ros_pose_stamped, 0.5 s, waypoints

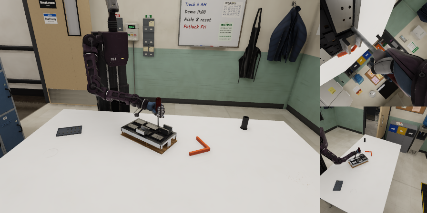R 587 118 173, 99 13 -10, -15 96 -22, 0, tips 31 54 86, 16 28 62, 5 27 63, -7 23 60, -17 22 60. Base. Camera 1461 -366 671, -81 43 -41, 46 89 2
pose: {position: {x: 0.5870, y: 0.1179, z: 0.1729}, orientation: {x: -0.132, y: 0.730, z: -0.031, w: 0.670}}
gripper: {position: 0.0000}
thumb: {thumb_x: 0.0305, thumb_y: 0.0539, thumb_z: 0.0859}
index: {index_x: 0.0162, index_y: 0.0281, index_z: 0.0625}
middle: {middle_x: 0.0045, middle_y: 0.0267, middle_z: 0.0626}
ring: {ring_x: -0.0070, ring_y: 0.0227, ring_z: 0.0600}
little: {little_x: -0.0173, little_y: 0.0225, little_z: 0.0598}
base: {forward: 0.0000, left: 0.0000, turn_left: 0.000}

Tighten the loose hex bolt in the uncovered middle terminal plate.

pose: {position: {x: 0.5866, y: 0.1197, z: 0.1701}, orientation: {x: -0.133, y: 0.730, z: -0.031, w: 0.670}}
thumb: {thumb_x: 0.0287, thumb_y: 0.0632, thumb_z: 0.0804}
index: {index_x: 0.0173, index_y: 0.0381, index_z: 0.0435}
middle: {middle_x: 0.0046, middle_y: 0.0365, middle_z: 0.0455}
ring: {ring_x: -0.0089, ring_y: 0.0344, ring_z: 0.0424}
little: {little_x: -0.0193, little_y: 0.0343, little_z: 0.0389}
